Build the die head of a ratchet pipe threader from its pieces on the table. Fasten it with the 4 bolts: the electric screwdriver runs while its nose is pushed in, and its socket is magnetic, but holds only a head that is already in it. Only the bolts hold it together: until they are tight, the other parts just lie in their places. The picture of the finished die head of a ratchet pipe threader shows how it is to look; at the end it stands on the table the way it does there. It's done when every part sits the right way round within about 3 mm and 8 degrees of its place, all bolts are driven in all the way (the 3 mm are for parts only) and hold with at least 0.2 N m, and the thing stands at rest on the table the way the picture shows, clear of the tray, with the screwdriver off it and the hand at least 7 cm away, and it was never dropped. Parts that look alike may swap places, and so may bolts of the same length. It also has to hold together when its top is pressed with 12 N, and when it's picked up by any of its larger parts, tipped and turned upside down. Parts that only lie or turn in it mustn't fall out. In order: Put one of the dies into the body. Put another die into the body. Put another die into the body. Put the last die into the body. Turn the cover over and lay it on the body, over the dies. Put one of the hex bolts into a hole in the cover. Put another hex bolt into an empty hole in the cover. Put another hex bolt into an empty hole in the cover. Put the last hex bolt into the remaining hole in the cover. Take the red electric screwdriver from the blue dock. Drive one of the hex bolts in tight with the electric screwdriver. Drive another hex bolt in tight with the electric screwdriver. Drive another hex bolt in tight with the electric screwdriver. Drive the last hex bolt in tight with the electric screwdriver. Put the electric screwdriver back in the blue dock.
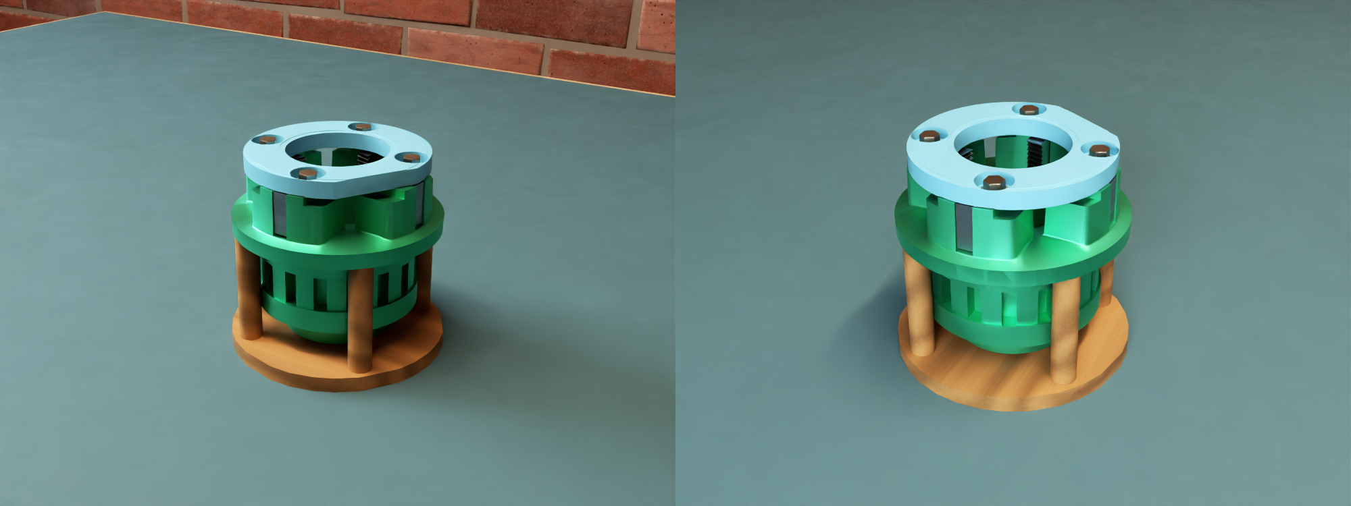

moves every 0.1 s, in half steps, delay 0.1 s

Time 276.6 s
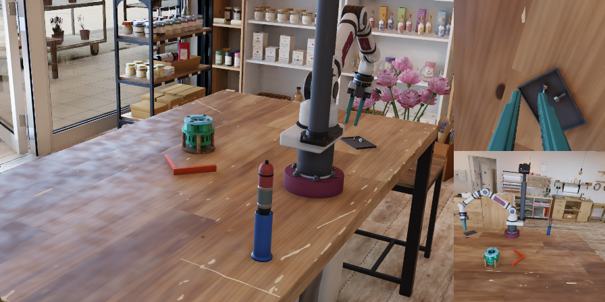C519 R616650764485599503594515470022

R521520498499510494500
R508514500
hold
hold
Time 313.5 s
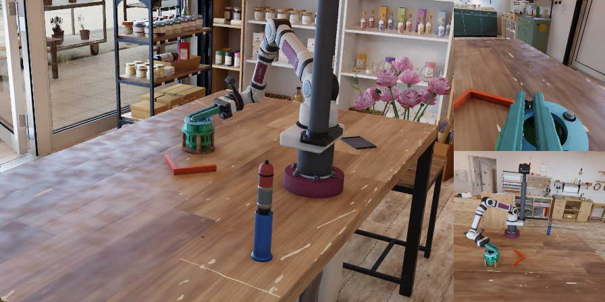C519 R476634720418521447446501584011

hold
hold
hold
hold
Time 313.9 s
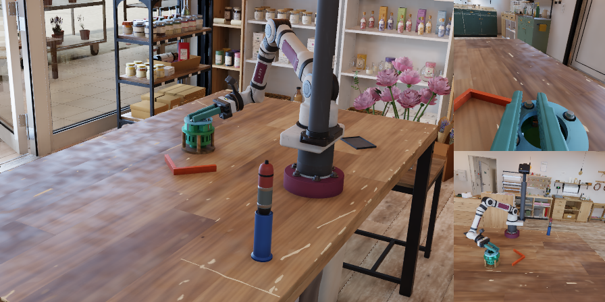C519 R476634720418521447446500584019

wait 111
R500498502
R500494502
R500486500
R500476500
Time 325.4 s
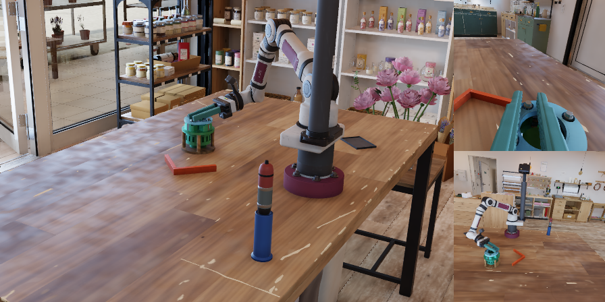C519 R476634721418521447446500584019

R498468498
R495460487498496498500
R489454475499490496500
R480452459498482491500
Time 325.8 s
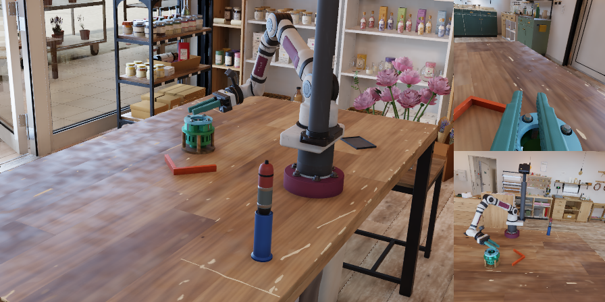C519 R475627719418521447446501584019

R471454445499476487500
R463458426499470485500
R460462412498466481503
R465468407500466480500
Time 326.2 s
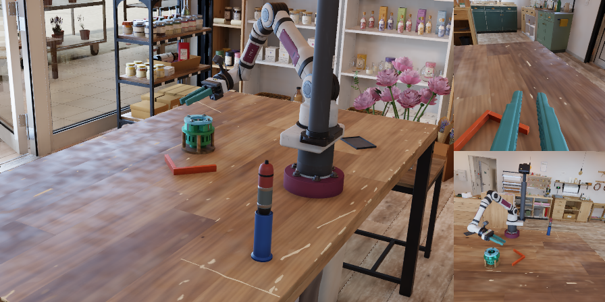C519 R469618708430528434433507574019

R470474403503466478506
R474474404505466478500
R477474405507466477503
R484476402509468477500
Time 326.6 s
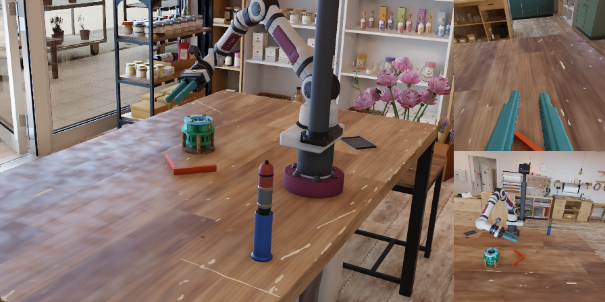C519 R463611687454539420419518555025

R489480399511470478503
R492480396513472478500
R496478397515472479500
R497478401516472481500
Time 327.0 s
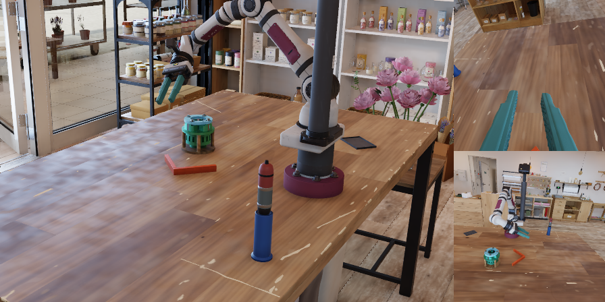C519 R460607666481552417412529538031

R500480404518474481505
R507482401520476484500
R514484399522476484503
R515486401521478486500
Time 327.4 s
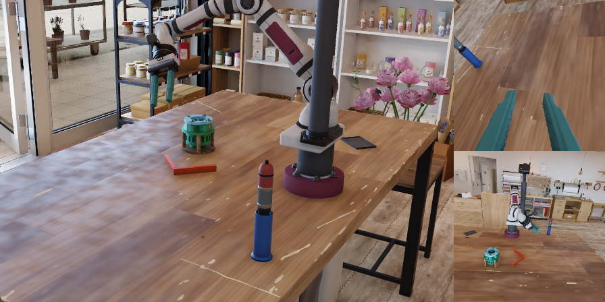C519 R460602644505564424411537525036

R517488403523480489503
R521488402523480489500
R525488403524480491503
R528490406524482493500
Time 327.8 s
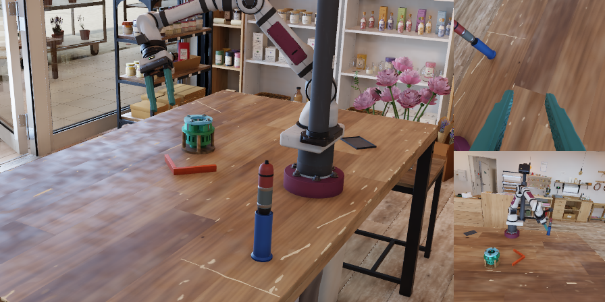C519 R464600623523576439411542518042

R532492409526484495500
R536492410525486497500
R542492411525486499505
R547492414524488501500
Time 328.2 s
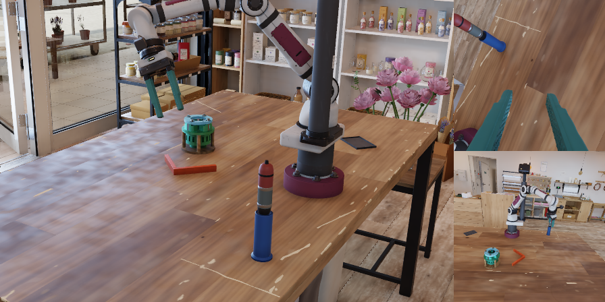C519 R471598603532585458410542515045

R551494415524490503503
R553496417523490505500
R554498420521490507503
R560502419521492509500
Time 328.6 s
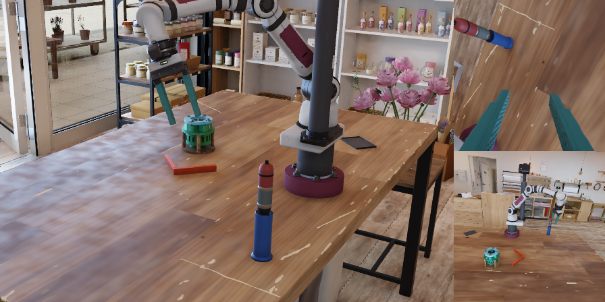C519 R482596585533592478408537515053

R565506418520492511500
R566508422520492512500
R567508426519494514500
R572508432517496514500
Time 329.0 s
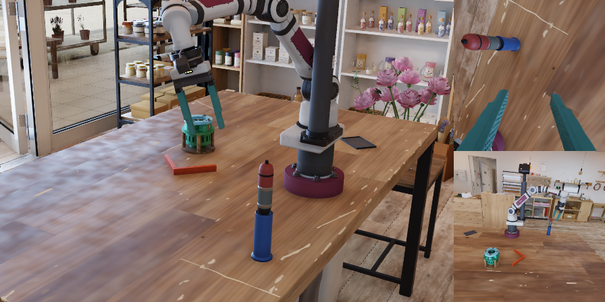C519 R496597568526596496405527514056

R575508436515496516500
R576506441513496517500
R575506447511496517500
R567506455509498516500
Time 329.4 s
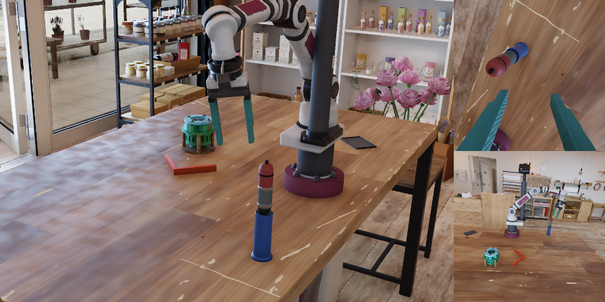C519 R512599555514599509402513514056

R555506465507498514500
R540504476504498509500
R526502485
R514500493500500502500
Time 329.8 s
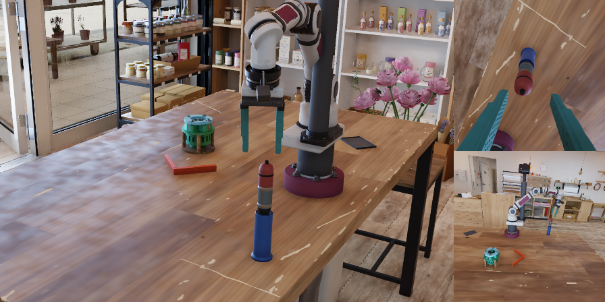C519 R524600547503599516401501512056

R504500499
hold
hold
hold
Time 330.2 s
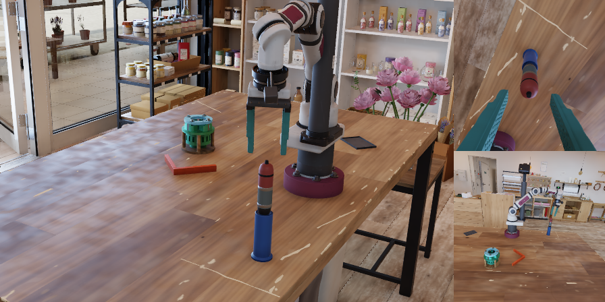C519 R526600546502599516401500512056

hold
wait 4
R500504500
R500510500
R502522500
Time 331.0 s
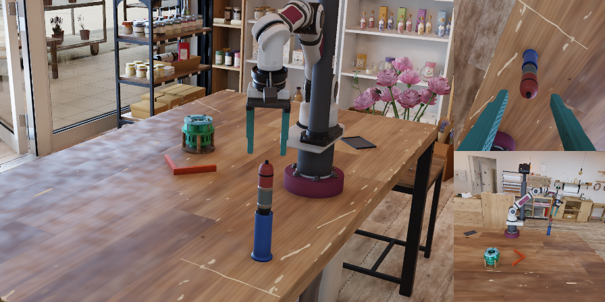C519 R525601546502599516401500512056

R503536503500500498497
R501548506500500498507
R500558508500500500495
R500564508
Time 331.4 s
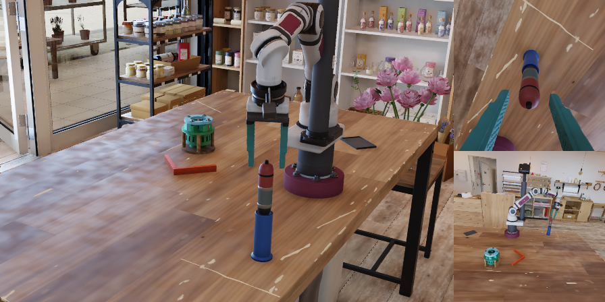C519 R526609547503599516401501512053

R500564510500500500492
R498560510
R498554510
R500542508
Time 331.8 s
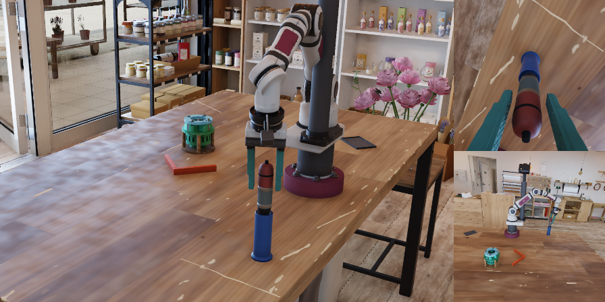C519 R525623549503599517401501512045

R503528507
R501514504
hold
R500500500
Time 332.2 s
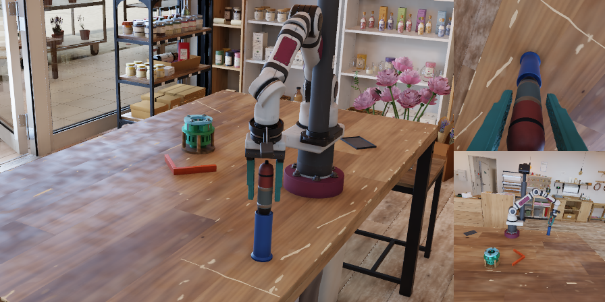C519 R526628551503599516401501512045

R500500500500500500460
R500500500500500500460
R500500500500500500460
R500500500500500500465
hold
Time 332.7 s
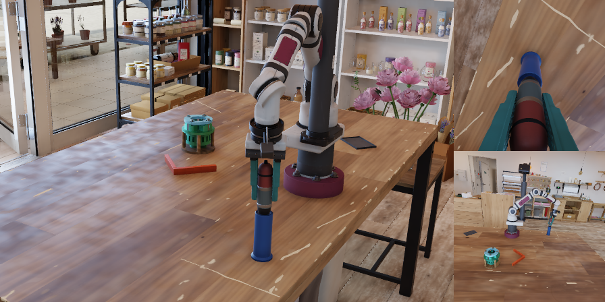C519 R526628551503599516401501513032

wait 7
R498500500
hold
R498492500
R496482499
R498468498
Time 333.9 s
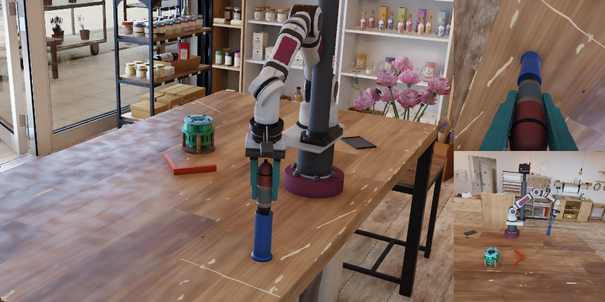C519 R526627551503599516401501512032

R498454498
R498440498
R500430498
R500424498
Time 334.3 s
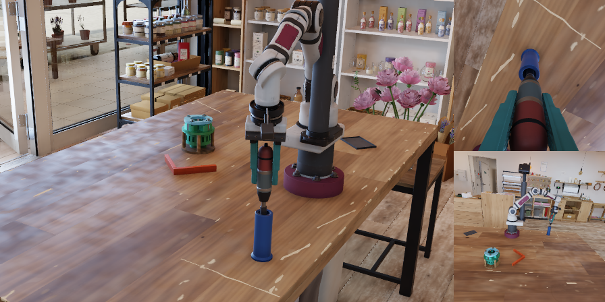C519 R525617550503599516401501512032

R498424502
R486432509500502500500
R472440516500506500500
R455454529500510500500
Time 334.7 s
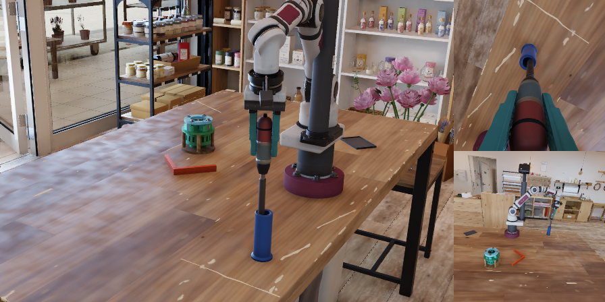C519 R524602551503599515401501513032

R440466540500512500500
R429476554500512502500
R421482565500514502500
R422488569500516502500
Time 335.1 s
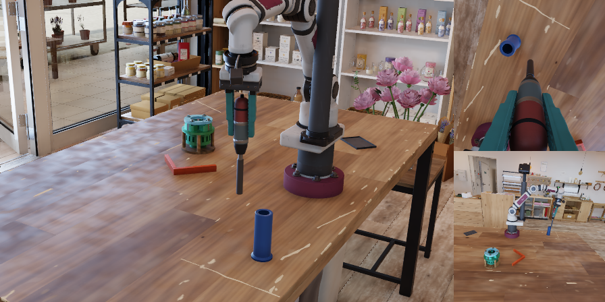C519 R510595561504599514402501522032

R423490571502518502500
R424490576502518502500
R425492580502516500500
R431492583502516500500
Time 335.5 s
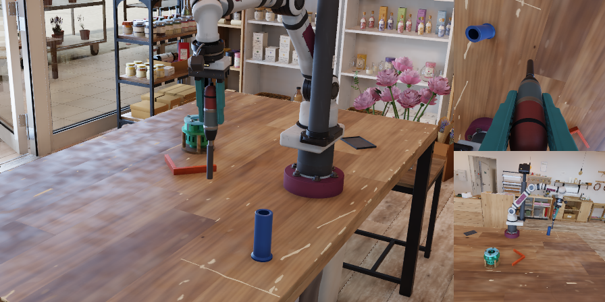C519 R494593576506599513406501535032

R435492584502518502500
R438492587502518502500
R443492592502518500500
R449492595502518500500
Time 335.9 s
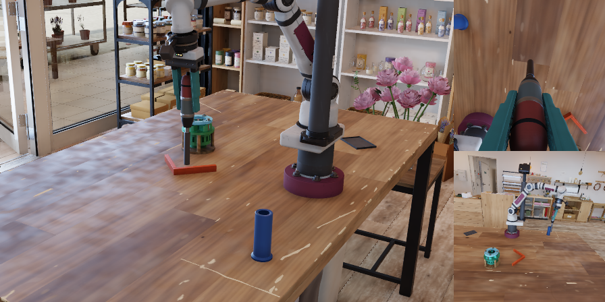C519 R481591594507599512411501546032

R450494598502518500500
R456494599502518500500
R460494600502518502500
R466496601502518502500
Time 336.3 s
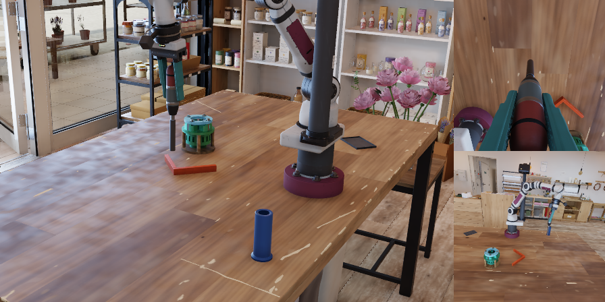C519 R471590615509599511419501558032

R472500602502518500500
R476498603502518498500
R478496604502518500500
R481498606502518500500
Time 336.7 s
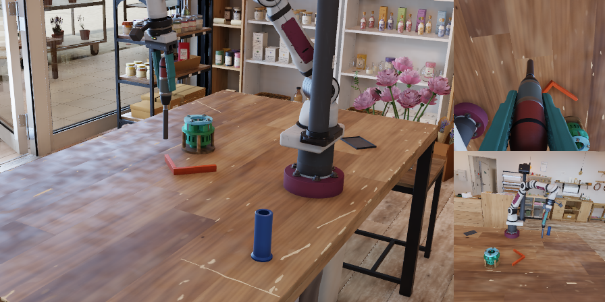C519 R465589636511599509427501568032

R487502610504518501500
R493502609504518499500
R499502608502518498500
R503500607502518498500
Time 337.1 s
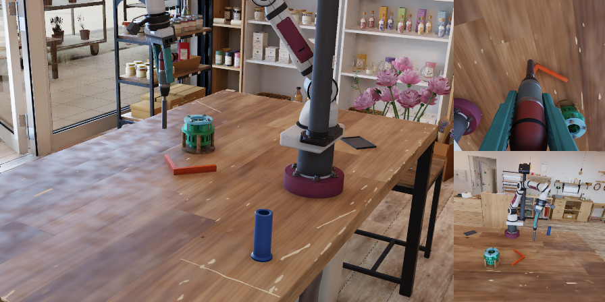C519 R462590659512599509437501578032

R505500608502518500500
R511502609502516500500
R517506612502516498500
R523512611502518498500
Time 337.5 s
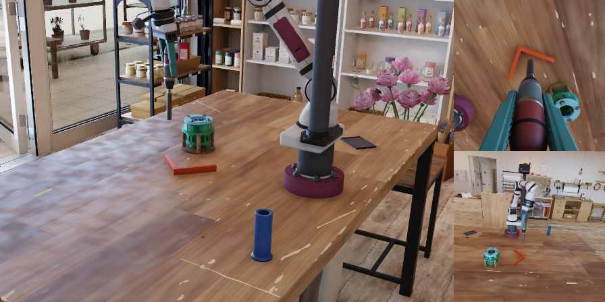C519 R464590682513599507447501585032

R529514604502518498500
R534512599502516498500
R534510597500516498500
R536514590500514498500
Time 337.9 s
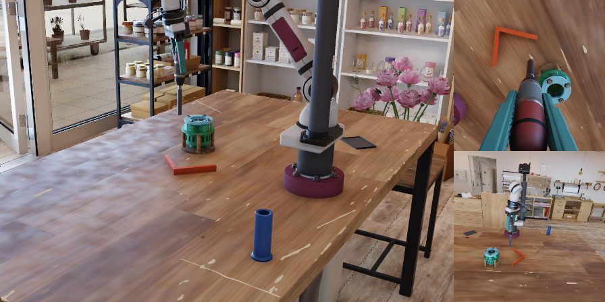C519 R470592704515599505459501591032

R534520579502512498500
R528522559500510498500
R521522543500508498500
R513518525
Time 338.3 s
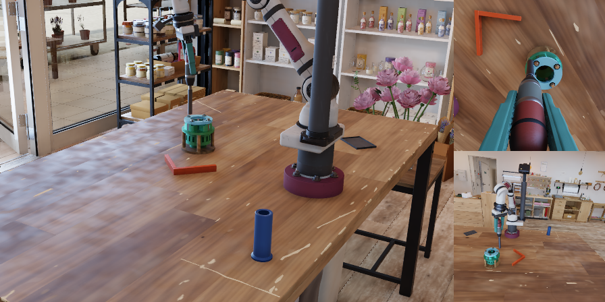C519 R477597718516599503467502594032

R504512511
R502506502
hold
hold
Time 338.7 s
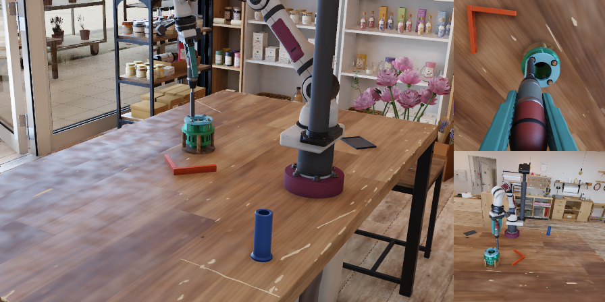C519 R478599721517599504468502595032

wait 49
R500504502502502500500
R498508502504504501500
R498508502
R500506502
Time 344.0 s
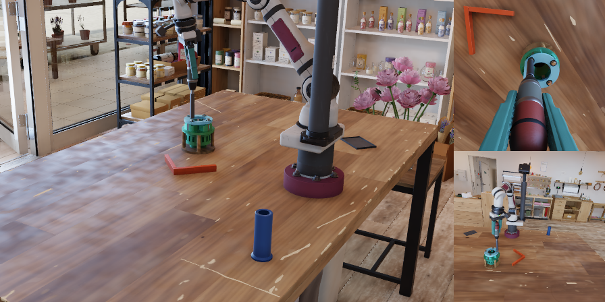C519 R478601721516599505469500595032

R502508500
R500508500
R498508500
R498512500
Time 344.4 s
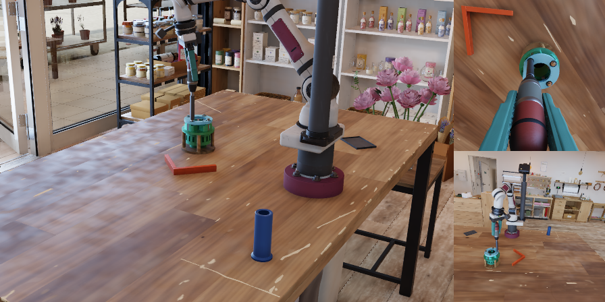C519 R478602721516599505469500595032

R500512500
R500512498
R500512498
R500512500
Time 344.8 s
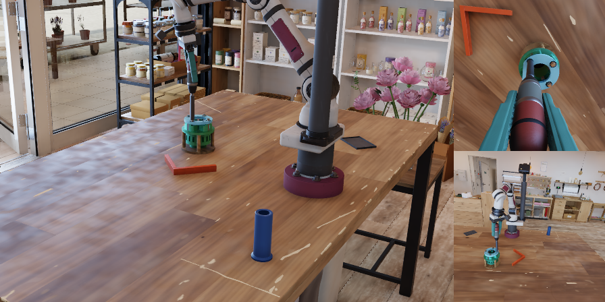C519 R478604721516598506469500595032

R500508500
R500510500
hold
R500510500
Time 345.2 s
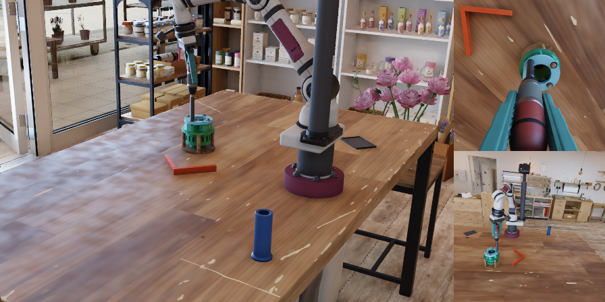C519 R478604721516599505469500595032

hold
hold
hold
hold
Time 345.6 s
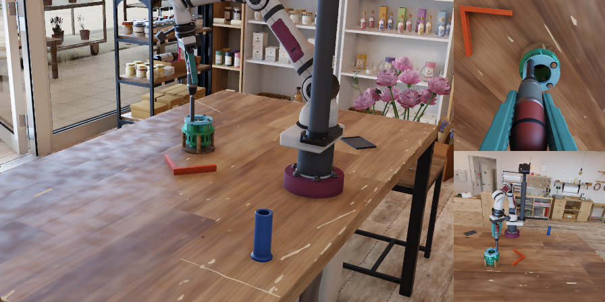C519 R478604721516599505469500595032

R500510500
hold
R500512500
hold
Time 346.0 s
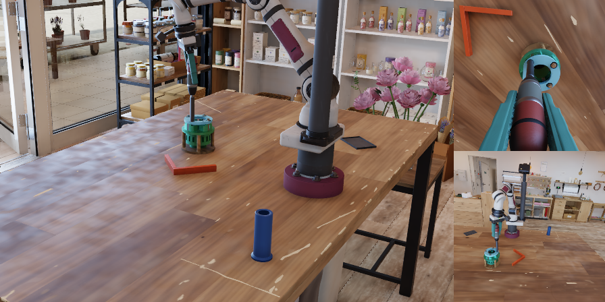C519 R478604721516599505469500595032

hold
R500512498
hold
R502512498
